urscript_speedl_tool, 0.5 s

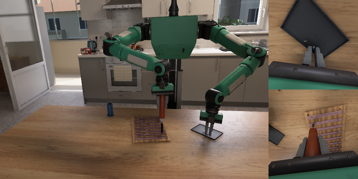R 132 426 972, 0 100 0, -100 0 -4, 29. L 382 586 948, -10 99 -7, 95 8 -31, 10. Base. Camera 606, -1 32 95, 100 4 0

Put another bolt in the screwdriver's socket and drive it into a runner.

speedl(in_tool([0.001, -0.001, 0.000, 0.00, 0.00, 0.00]), a=5) # right
rq_move(255) # right
speedl(in_tool([0.000, 0.002, 0.005, 0.00, 0.00, 0.00]), a=5) # left
rq_move(240) # left
set_base([0.000, 0.000, 0.000])
